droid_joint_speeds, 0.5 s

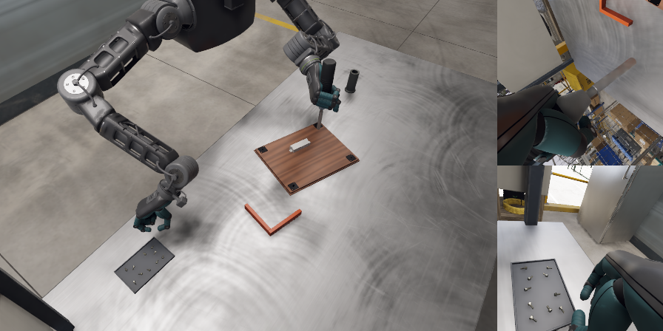R joints 9 78 -30 99 44 -97 153, 387 -621 64, 19 -15 -97, -63 -77 0, 7, tips 18 31 107, 18 63 108, 6 44 74, -10 40 66. L joints 49 11 -58 108 -3 -71 -45, 601 -56 322, 94 29 -18, -25 94 25, 0, tips 36 -62 104, 20 -36 73, 5 -36 72, -9 -31 69. Torso joints 331. Base. Camera 936 -801 962, -45 47 -76, 72 69 0

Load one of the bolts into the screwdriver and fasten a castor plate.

[-0.03, -0.02, 0.00, -0.11, -0.01, 0.08, 0.02, 0.93, 0.000, 0.000, 0.000, 0.000, 0.000, 0.000, 0.000, 0.000, 0.000, 0.000, 0.000, 0.000, 0.00, 0.00, 0.00, 0.00, 0.00, 0.00, 0.00, 1.00, 0.000, 0.000, 0.000, 0.000, 0.000, 0.000, 0.000, 0.000, 0.000, 0.000, 0.000, 0.000, 0.000, 0.000, 0.000, 0.000]
